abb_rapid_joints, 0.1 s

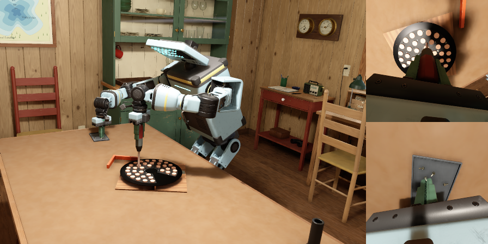R joints 90 45 -71 87 -109 87 -65, 550 -295 15, 0 0 -100, 97 26 0, 2. L joints 119 42 -85 89 -89 96 -13, 563 253 193, 0 0 -100, -86 -50 0, 32. Torso joints 390. Base. Camera 1220 1587 719, -54 -79 -29, -84 54 6
T_ROB_R: MoveAbsJ [90.0,45.1,-71.5,87.4,-109.4,87.2,-65.5], vmax, fine, tool0;
T_ROB_R: g_MoveTo 1.6;
T_ROB_L: MoveAbsJ [119.3,42.2,-84.8,88.9,-89.3,95.8,-13.3], vmax, fine, tool0;
T_ROB_L: g_MoveTo 32.0;
Set_torso [389.8];
Set_base [0.0,0.0,0.0];

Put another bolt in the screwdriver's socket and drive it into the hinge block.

T_ROB_R: MoveAbsJ [90.0,45.0,-71.5,87.2,-109.4,87.2,-65.5], vmax, fine, tool0;
T_ROB_R: g_MoveTo 0.0;
T_ROB_L: MoveAbsJ [118.9,42.3,-85.0,89.0,-89.4,95.4,-13.4], vmax, fine, tool0;
T_ROB_L: g_MoveTo 0.0;
